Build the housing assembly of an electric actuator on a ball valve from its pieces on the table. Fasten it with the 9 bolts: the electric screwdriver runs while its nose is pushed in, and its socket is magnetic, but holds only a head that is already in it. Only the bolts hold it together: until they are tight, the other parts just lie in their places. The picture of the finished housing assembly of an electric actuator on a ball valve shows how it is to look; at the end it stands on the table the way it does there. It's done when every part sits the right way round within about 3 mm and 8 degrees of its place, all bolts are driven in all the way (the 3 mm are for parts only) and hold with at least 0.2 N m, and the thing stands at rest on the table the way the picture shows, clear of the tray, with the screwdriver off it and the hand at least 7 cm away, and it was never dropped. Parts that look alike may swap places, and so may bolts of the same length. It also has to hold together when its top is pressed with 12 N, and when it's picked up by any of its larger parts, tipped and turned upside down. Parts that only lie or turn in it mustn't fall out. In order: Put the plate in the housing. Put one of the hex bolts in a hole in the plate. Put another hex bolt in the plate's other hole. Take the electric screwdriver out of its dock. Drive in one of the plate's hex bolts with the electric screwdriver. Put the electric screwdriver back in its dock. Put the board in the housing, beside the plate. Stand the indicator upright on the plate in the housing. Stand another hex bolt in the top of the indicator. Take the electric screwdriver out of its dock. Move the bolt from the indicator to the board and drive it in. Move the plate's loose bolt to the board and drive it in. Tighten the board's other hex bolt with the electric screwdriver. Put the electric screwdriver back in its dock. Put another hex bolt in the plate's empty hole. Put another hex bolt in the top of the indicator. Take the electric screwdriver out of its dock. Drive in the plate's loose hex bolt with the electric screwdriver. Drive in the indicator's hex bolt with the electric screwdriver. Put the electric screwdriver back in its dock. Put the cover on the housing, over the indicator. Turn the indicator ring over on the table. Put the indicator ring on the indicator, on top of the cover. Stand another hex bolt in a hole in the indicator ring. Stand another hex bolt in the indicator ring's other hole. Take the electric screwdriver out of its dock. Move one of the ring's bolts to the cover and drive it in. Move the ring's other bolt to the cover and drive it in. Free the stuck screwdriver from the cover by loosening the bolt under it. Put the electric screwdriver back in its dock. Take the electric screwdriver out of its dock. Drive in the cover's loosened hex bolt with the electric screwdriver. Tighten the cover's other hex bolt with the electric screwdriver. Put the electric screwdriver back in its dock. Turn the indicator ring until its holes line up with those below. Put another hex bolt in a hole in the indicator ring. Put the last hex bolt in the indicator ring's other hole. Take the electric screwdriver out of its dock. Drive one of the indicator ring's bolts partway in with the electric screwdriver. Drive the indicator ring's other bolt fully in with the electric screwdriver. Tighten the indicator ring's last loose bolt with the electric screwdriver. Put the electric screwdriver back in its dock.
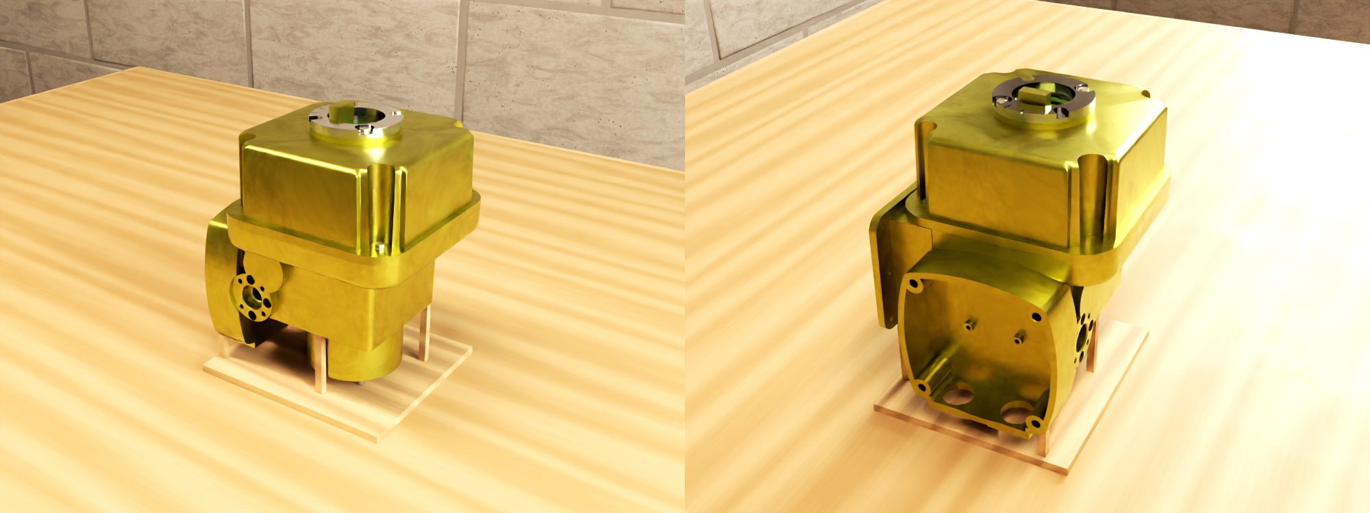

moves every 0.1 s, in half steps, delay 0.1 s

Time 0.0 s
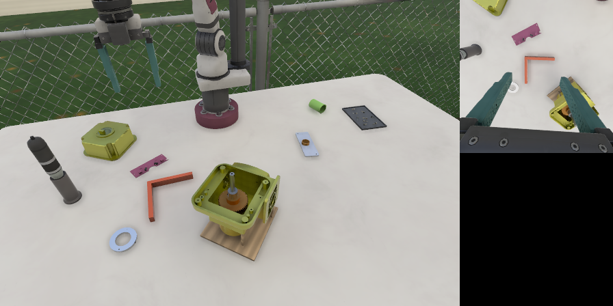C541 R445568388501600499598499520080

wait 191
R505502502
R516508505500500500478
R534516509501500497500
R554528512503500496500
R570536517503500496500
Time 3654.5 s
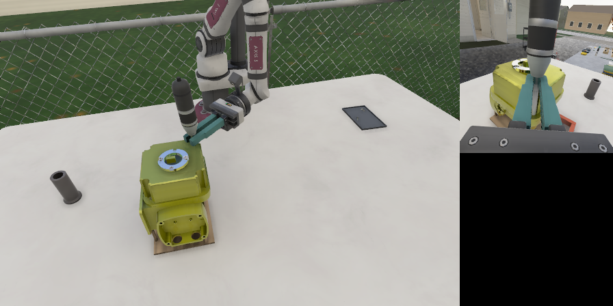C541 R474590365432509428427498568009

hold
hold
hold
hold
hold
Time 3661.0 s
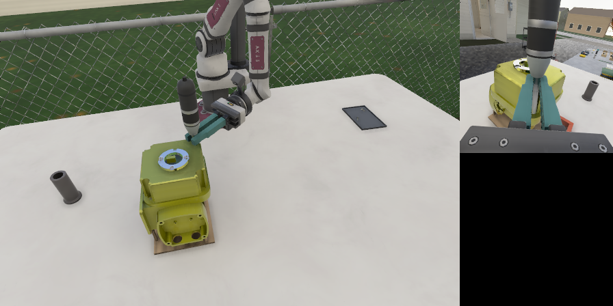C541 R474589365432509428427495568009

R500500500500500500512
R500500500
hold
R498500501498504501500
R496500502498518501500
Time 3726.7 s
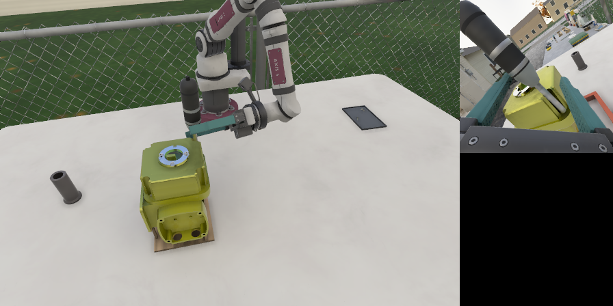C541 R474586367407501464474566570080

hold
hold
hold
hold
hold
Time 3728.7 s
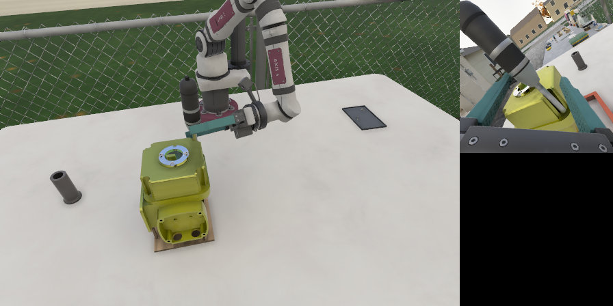C541 R474586367407501464474566570080

R500500500498500501500
R498498501496502500500
R497498499495502498500
R497498499494500497500
R500500500494500497500
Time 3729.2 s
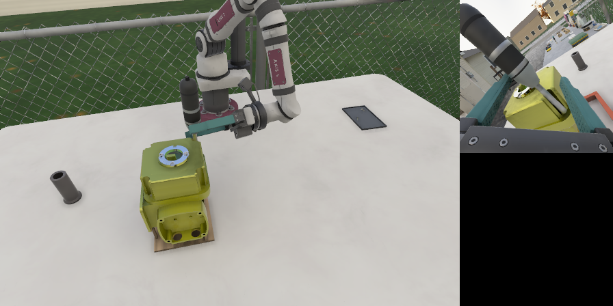C541 R473586367406500465475568569080

R500500500494500497500
R500498500494500497500
R498498501495500498500
R499498503495500498500
R499498503494500497500
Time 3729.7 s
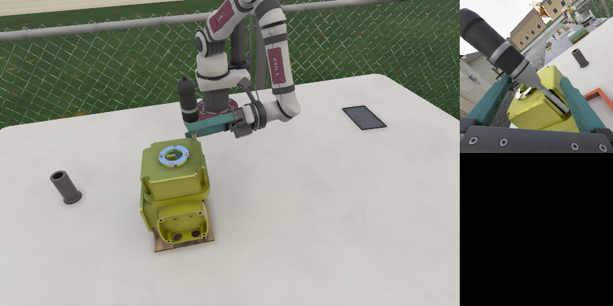C541 R473585367406500465476572565080

R501498502494500497500
R500498500493500499500
R500498500493500499500
R498500501495500498500
R499500503496500497500
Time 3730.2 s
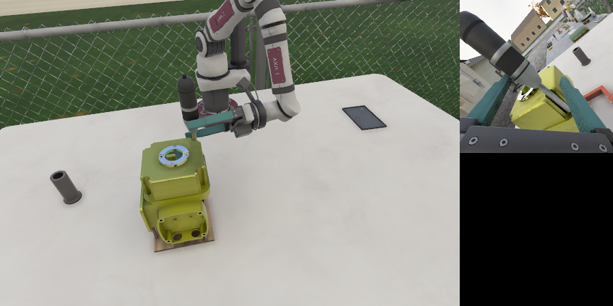C541 R473585368406500465478577560080

hold
hold
hold
hold
hold
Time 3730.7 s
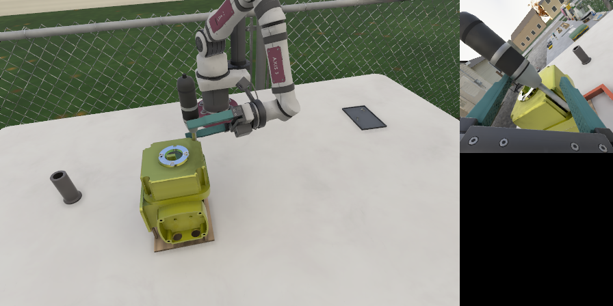C541 R473585368406500465478577559080

hold
hold
hold
hold
hold
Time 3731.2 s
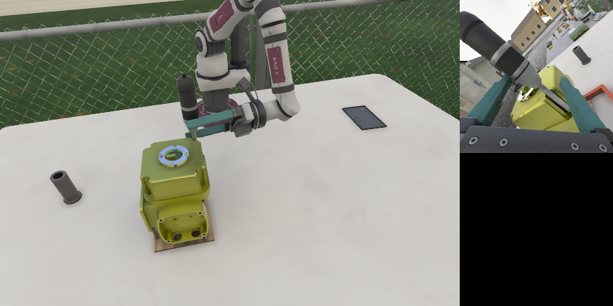C541 R473585368406500465478577559080

hold
hold
R500498500497502499500
R500498500495502498500
R498498501492500498500
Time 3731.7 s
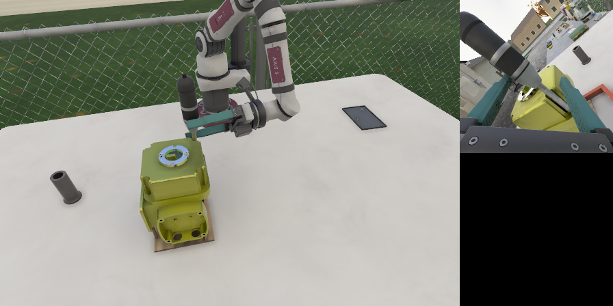C541 R473585368406500465479578559080

R498498501492500498500
R500498500494500497500
hold
hold
hold
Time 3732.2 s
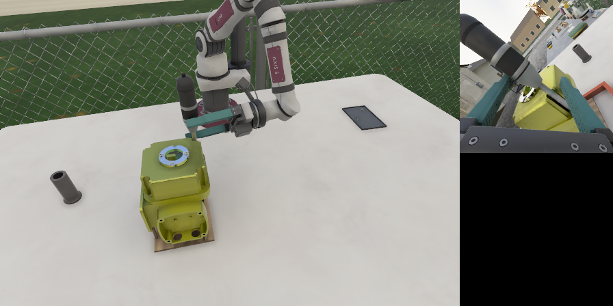C541 R473585368406501465480580556080

hold
hold
hold
hold
hold
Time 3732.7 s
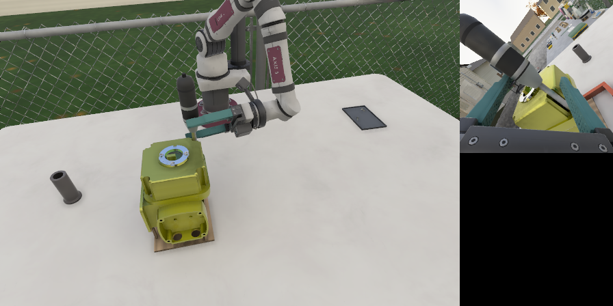C541 R473585368406501465480580556080

hold
R500500500
hold
hold
R500500500495500498500
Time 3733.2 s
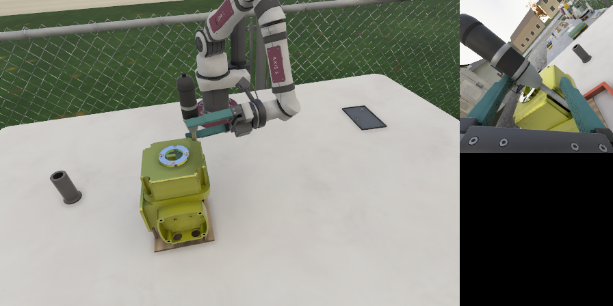C541 R473585368406501465480580556080

R500500500492500498500
R500500500492500498500
R501500502492498498500
R500500500492498498500
R500500500
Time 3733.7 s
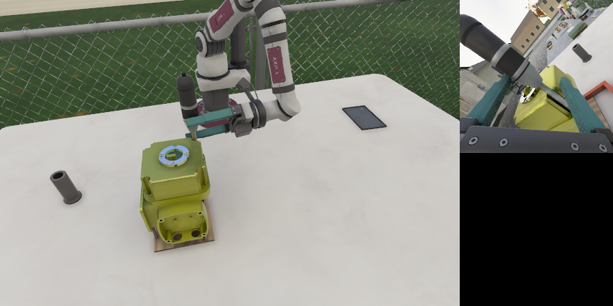C541 R473585368406500465480582554080

hold
hold
hold
hold
hold
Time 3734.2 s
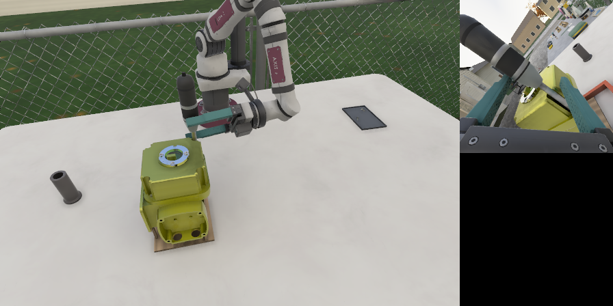C541 R473585368406500465480582554080

hold
hold
hold
hold
hold
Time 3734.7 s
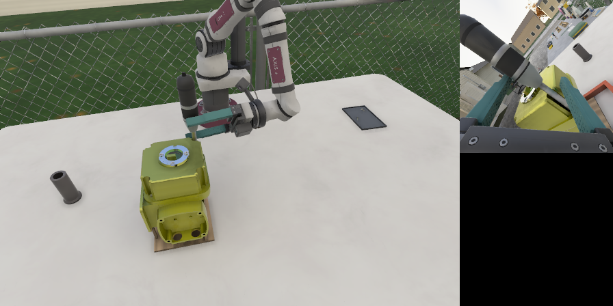C541 R473585368406500465480582554080

R500500500494500497500
R500500500491500496500
R500500500488498495500
R500500500488498495500
R500500500488498495500
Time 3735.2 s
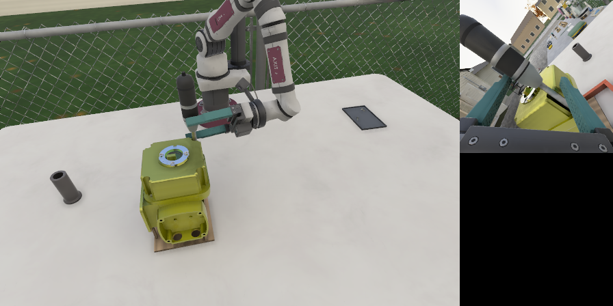C541 R473585368406500466481583552080

hold
hold
hold
hold
hold
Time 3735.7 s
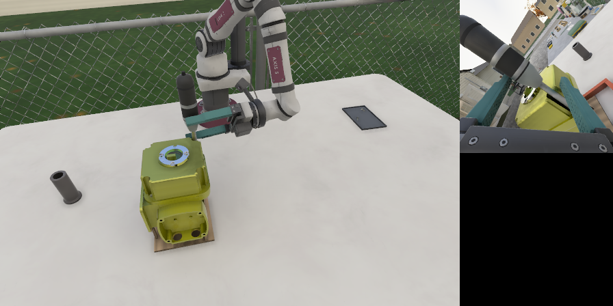C541 R473585368406500466482584551080

hold
hold
hold
hold
hold
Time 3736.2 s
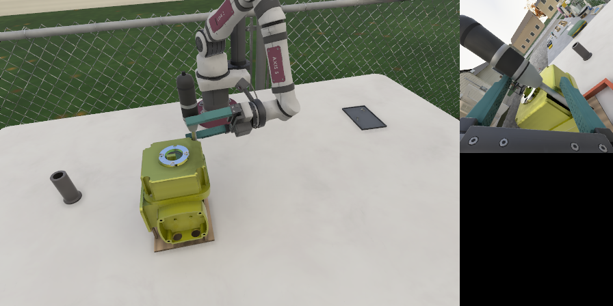C541 R473585368406501466482584551080

hold
hold
R500500500488498495500
R500500500485498494500
R500500500484498495500
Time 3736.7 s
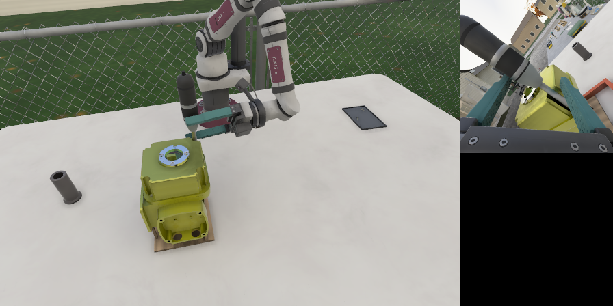C541 R473585368406501466482585550080

hold
hold
R499500498488498495500
hold
hold
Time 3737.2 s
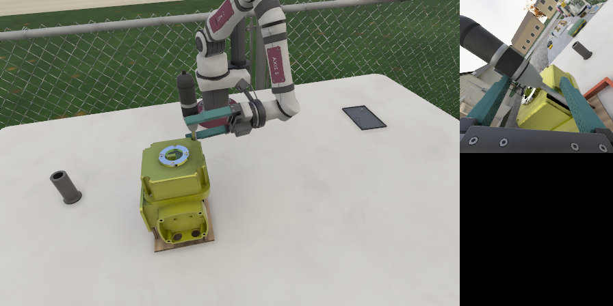C541 R473585369406500466483585549080

hold
hold
hold
hold
hold
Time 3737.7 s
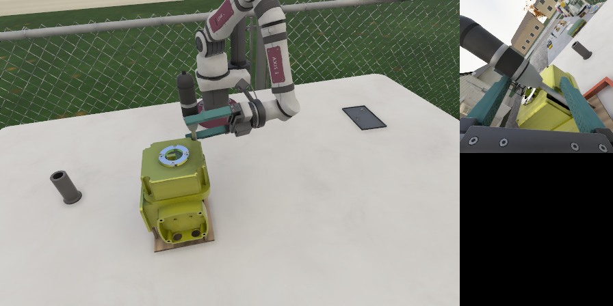C541 R473585369406500466483586549080

hold
hold
hold
R501498497486496496500
R501498497484498495500
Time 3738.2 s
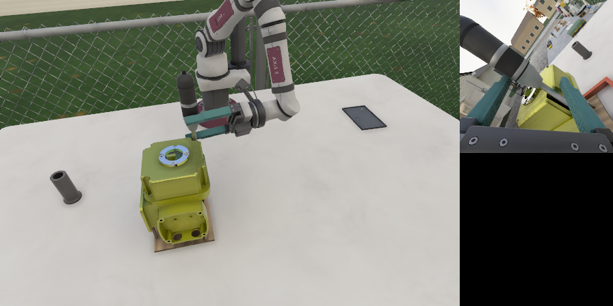C541 R473585369406501466483586549080

R501498497483498493500
R501498497483496493500
R501498497
hold
hold
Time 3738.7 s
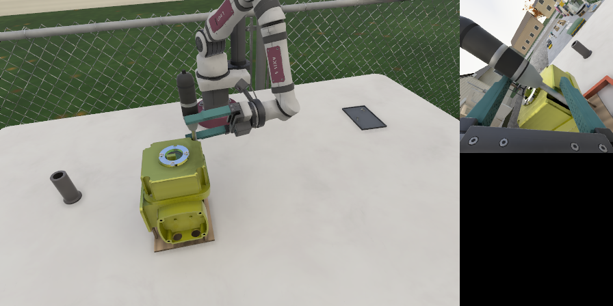C541 R472585369406501466484587547080

hold
hold
hold
hold
hold
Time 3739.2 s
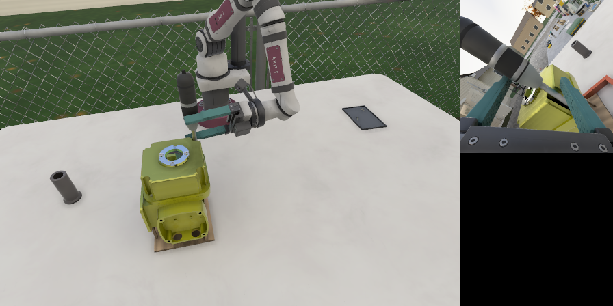C541 R472585369406501467484587547080

hold
hold
hold
hold
R502498499482496496500
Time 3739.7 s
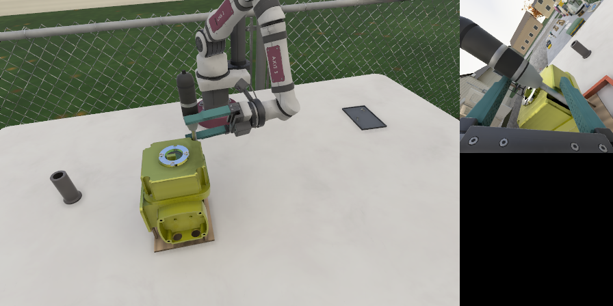C541 R472585369406501467484587547080

R502498499481496494500
R502498499479496495500
R502500499478496494500
hold
hold
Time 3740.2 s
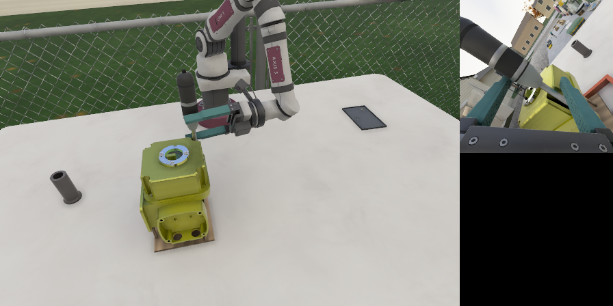C541 R472585369406501467485588545080

hold
hold
hold
hold
hold
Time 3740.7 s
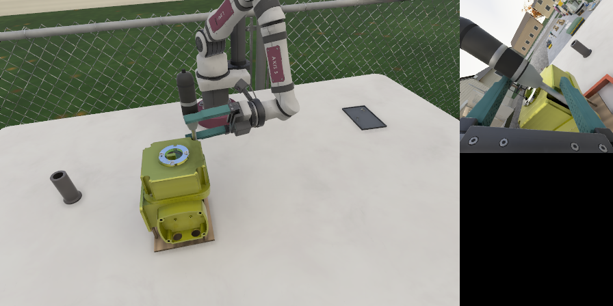C541 R472585369406501467485588545080

hold
hold
hold
hold
hold
